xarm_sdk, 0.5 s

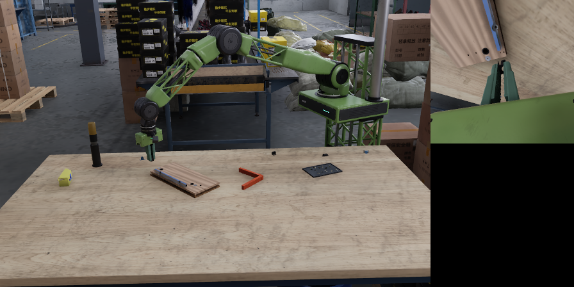R 1088 116 70, 0 0 -100, 93 36 -1, 8. Base. Camera 1462 1892 845, -33 -87 -37, -93 37 -3
arm.set_servo_cartesian([1088.3, 116.3, 70.4, -179.7, 0.2, 111.1])
arm.set_gripper_position(69)
base.move(0.0, 0.0, 0.0)

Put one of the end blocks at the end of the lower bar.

arm.set_servo_cartesian([1085.2, 119.3, 33.4, -179.6, 0.1, 111.1])
arm.set_gripper_position(47)
